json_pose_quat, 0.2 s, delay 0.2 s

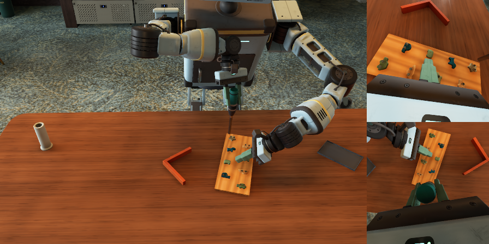R 376 8 206, 41 12 -91, 26 -97 -1, 33. L 514 26 39, -13 -73 -67, -99 17 0, 0. Base. Camera 1349 -199 893, -78 1 -63, 2 100 0
{"right": {"position": [0.376, 0.008, 0.206], "rotation": [0.032, -0.968, -0.128, -0.215], "gripper": 0.033}, "left": {"position": [0.514, 0.026, 0.039], "rotation": [0.311, 0.591, -0.698, 0.260], "gripper": 0.000}, "base": [0.000, 0.000, 0.000]}

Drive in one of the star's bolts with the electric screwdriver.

{"right": {"position": [0.375, 0.008, 0.204], "rotation": [0.032, -0.968, -0.128, -0.214], "gripper": 0.000}, "left": {"position": [0.514, 0.026, 0.036], "rotation": [0.310, 0.588, -0.700, 0.261]}}
